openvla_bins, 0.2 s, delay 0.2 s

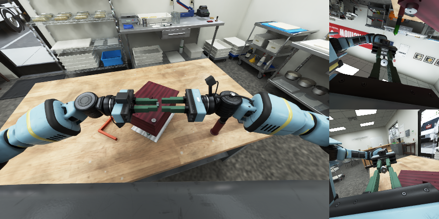R 2 -16 370, -100 1 -1, -1 -77 64, 27. L -35 -15 369, 100 -1 1, -1 -76 65, 19. Base. Camera 1353, 0 -64 -77

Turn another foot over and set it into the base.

124 128 128 127 128 128 62 128 128 128 128 128 128 1 128 128 128
